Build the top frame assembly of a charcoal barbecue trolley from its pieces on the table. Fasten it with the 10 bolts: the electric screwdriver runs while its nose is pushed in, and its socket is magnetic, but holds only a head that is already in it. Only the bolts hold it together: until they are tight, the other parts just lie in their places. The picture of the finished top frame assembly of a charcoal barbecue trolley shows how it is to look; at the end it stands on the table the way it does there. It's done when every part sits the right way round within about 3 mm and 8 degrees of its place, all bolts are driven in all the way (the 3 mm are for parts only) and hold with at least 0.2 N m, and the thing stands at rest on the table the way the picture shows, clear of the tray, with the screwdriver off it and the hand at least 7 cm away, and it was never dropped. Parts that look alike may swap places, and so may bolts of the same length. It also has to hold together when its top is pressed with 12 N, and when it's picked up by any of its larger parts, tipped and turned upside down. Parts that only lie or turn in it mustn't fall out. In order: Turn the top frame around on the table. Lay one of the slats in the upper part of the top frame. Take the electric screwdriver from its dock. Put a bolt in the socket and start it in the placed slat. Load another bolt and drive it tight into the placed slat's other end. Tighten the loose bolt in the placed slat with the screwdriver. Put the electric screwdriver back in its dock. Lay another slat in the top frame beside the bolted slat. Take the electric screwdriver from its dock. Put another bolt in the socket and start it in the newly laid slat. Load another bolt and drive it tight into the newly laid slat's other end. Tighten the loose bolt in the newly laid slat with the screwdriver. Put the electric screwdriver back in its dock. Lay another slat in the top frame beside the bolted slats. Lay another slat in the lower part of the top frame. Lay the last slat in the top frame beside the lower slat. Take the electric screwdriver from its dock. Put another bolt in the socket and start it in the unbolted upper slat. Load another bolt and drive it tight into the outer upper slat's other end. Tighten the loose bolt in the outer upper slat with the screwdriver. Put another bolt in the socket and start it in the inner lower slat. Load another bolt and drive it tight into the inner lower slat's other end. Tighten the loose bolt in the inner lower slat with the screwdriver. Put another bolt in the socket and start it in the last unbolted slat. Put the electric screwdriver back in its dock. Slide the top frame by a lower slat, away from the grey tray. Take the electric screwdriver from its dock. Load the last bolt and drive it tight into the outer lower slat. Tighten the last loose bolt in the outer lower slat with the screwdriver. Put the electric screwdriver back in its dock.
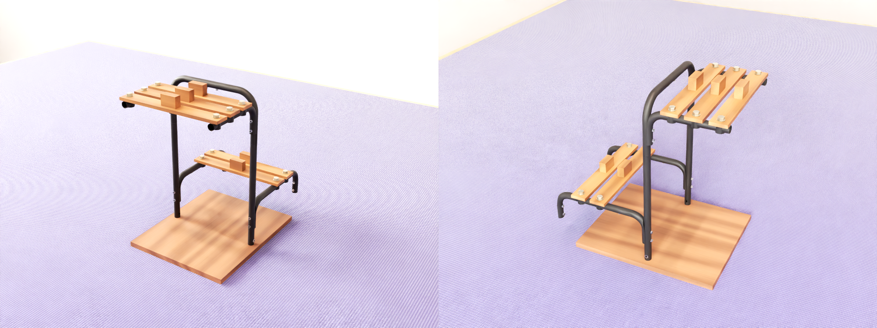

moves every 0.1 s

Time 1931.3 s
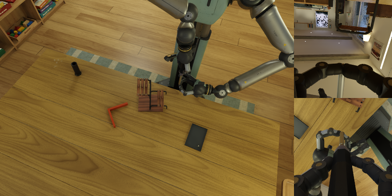C558 R547697417508599505461498592021t500478644i523577645m500517645r477578645e481598450 L548734417402500520480500402000t500508628i523412641m500494631r477420644e674678419

R500501503500521500500
R499501503500530500500
R499500502500533500500
R500500502500533500500
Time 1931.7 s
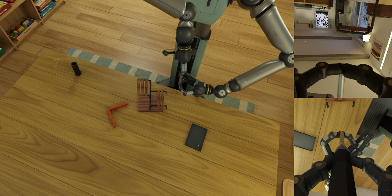C558 R547697418510600501503498600021t500478644i523577645m500517645r477578645e478601450 L547734417402500520480500402000t500508628i523412641m500494631r477420644e674678419

R501500502500533500500e496506499 Lt500496497m500505497
R500500502500533500500 Lt500498500m500505497
R500500502500533500500
R500501502500523500500 Lm500505497
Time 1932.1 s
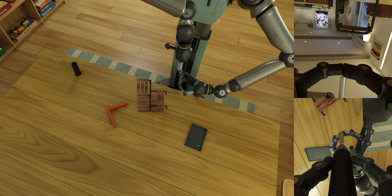C558 R547697418509600497548498588021t500478644i523577645m500517645r477578645e477604450 L547733417402499520480500402000t500507628i523412641m500495630r477420644e674678419

R500501502500510500500 Lt500498499
R500499502500493499500
R500499502500477499500 L500500502
R499499501500469500500e503494501
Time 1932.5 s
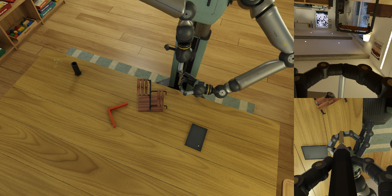C558 R547698418510600499532498595021t500478644i523577645m500517645r477578645e477604450 L547734418402500520480500402000t500507628i523412641m500495630r477420644e674678419

R499499501500468500500
R500498501500478499500
R499498502500504500500
hold
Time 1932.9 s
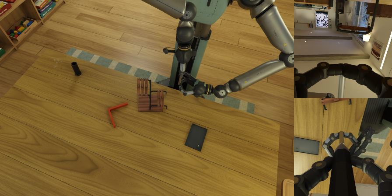C558 R547698418509600501517498599021t500478644i523577645m500517645r477578645e478602450 L548734417402500520480500402000t500507628i523412641m500495630r477420644e674678419

R499499502
hold
hold
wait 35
R499498502
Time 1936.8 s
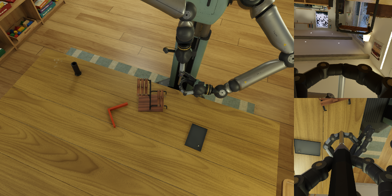C558 R547698418509600501518498598021t500478644i523577645m500517645r477578645e478603450 L547734418402500520480500402000t500507628i523412641m500495630r477420644e674678419

R499497502
R500495502
R500493502
R500491502
